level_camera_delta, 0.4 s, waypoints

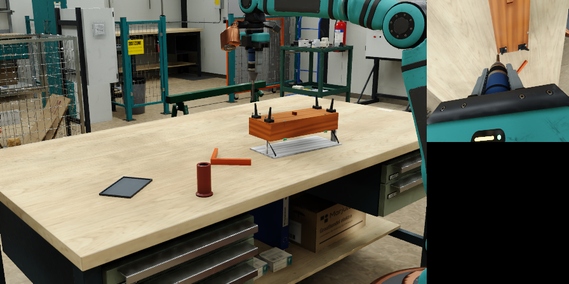R 136 216 1748, -1 100 0, 57 1 -82, 37. Camera 505, 0 26 96, 100 2 0

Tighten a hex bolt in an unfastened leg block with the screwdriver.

R495526490500500501490
